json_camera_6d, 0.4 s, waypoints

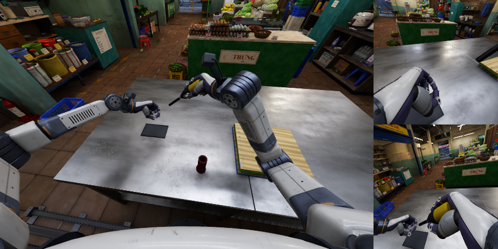R 4 -126 481, -71 25 66, 23 -80 55, 27, tips 15 24 124, 24 65 125, 6 67 125, -10 43 56, -22 42 51. L -148 -39 661, 62 66 43, -29 70 -65, 0, tips 18 -41 106, 19 -53 108, 7 -44 64, -10 -42 58, -22 -41 53. Base. Head 0 48. Camera 598, 0 -67 -74
{"right": {"position": [0.004, -0.126, 0.481], "rotation": [-0.662, -0.542, -0.517, 0.228, -0.803, 0.550], "gripper": 0.027, "thumb": [0.015, 0.024, 0.124], "index": [0.024, 0.065, 0.125], "middle": [0.006, 0.067, 0.125], "ring": [-0.010, 0.043, 0.056], "little": [-0.022, 0.042, 0.051]}, "left": {"position": [-0.148, -0.039, 0.661], "rotation": [0.733, -0.279, -0.621, -0.288, 0.699, -0.654], "gripper": 0.000, "thumb": [0.018, -0.041, 0.106], "index": [0.019, -0.053, 0.108], "middle": [0.007, -0.044, 0.064], "ring": [-0.010, -0.042, 0.058], "little": [-0.022, -0.041, 0.053]}, "base": [0.000, 0.000, 0.000], "head": [0.001, 0.837]}

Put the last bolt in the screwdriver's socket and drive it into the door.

{"right": {"position": [0.015, -0.130, 0.467], "rotation": [-0.663, -0.542, -0.517, 0.227, -0.803, 0.550], "gripper": 0.012, "thumb": [0.018, 0.053, 0.114], "index": [0.022, 0.054, 0.122], "middle": [0.005, 0.053, 0.119], "ring": [-0.010, 0.044, 0.056], "little": [-0.021, 0.041, 0.052]}, "left": {"position": [-0.171, -0.015, 0.700], "rotation": [0.832, -0.144, -0.535, -0.285, 0.716, -0.637], "gripper": 0.000, "thumb": [0.018, -0.045, 0.104], "index": [0.020, -0.049, 0.105], "middle": [0.007, -0.044, 0.064], "ring": [-0.010, -0.042, 0.057], "little": [-0.021, -0.041, 0.053]}, "base": [0.000, 0.000, 0.000], "head": [0.000, 0.837]}
